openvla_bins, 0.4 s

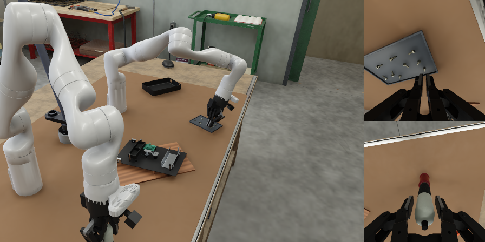R -183 276 755, -6 86 51, -45 43 -78, 46. L 143 7 1543, -36 87 34, 45 48 -75, 7. Camera 829, 6 -86 -51

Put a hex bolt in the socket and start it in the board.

128 128 128 129 128 128 0 128 128 128 128 128 128 25
